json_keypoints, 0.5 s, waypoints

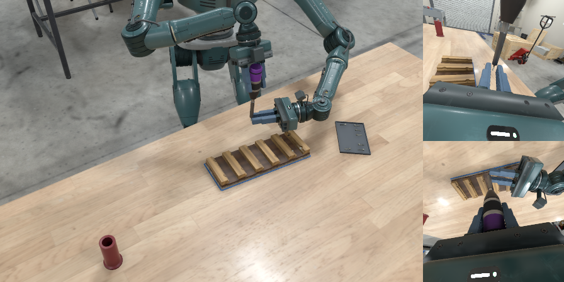R 487 0 230, 39 10 -92, -26 97 0, 36. L 483 10 99, -8 -99 -8, -100 8 -1, 12. Base. Camera 1403 -338 949, -70 16 -70, 22 98 1
{"right": {"points": [440.8, -12.2, 339.5, 494.7, -27.2, 229.7, 480.0, 27.0, 229.5]}, "left": {"points": [492.7, 129.1, 108.8, 466.6, 11.2, 99.1, 498.9, 8.5, 99.3]}, "base": [0.0, 0.0, 0.000]}

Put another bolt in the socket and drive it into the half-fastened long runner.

{"right": {"points": [454.9, 0.6, 331.1, 508.3, 8.8, 223.5, 501.7, 27.7, 223.5]}, "left": {"points": [505.0, 185.9, 125.9, 478.8, 71.9, 94.0, 513.0, 69.0, 94.8]}, "base": [-0.2, -0.3, 0.000]}
